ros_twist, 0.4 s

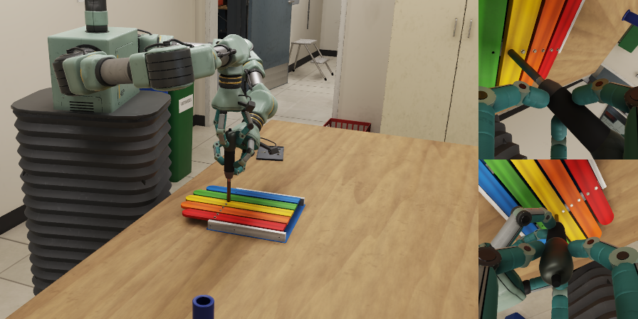R 436 -161 965, -1 -1 -100, -97 -23 1, 28, tips 0 -25 144, 20 9 143, -15 12 142. L 439 -159 885, -30 -75 -59, 70 -60 40, 29, tips 0 25 132, 17 -9 129, -20 -11 132. Base. Camera 621 -1565 1421, -10 94 -34, 99 12 2

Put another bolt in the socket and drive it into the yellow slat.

right_twist: {linear: {x: 0.001, y: 0.000, z: -0.001}, angular: {x: 0.00, y: 0.00, z: 0.00}}
right_gripper: {position: 0.013}
right_thumb: {thumb_x: 0.000, thumb_y: 0.000, thumb_z: 0.000}
right_index: {index_x: -0.001, index_y: 0.002, index_z: 0.002}
right_middle: {middle_x: -0.005, middle_y: -0.005, middle_z: 0.001}
left_twist: {linear: {x: 0.003, y: 0.000, z: 0.001}, angular: {x: 0.00, y: 0.00, z: 0.00}}
left_gripper: {position: 0.014}
left_thumb: {thumb_x: 0.000, thumb_y: -0.003, thumb_z: -0.002}
left_index: {index_x: -0.005, index_y: 0.002, index_z: -0.002}
left_middle: {middle_x: 0.003, middle_y: 0.002, middle_z: -0.003}
cmd_vel: {linear: {x: 0.000, y: 0.000}, angular: {z: 0.000}}
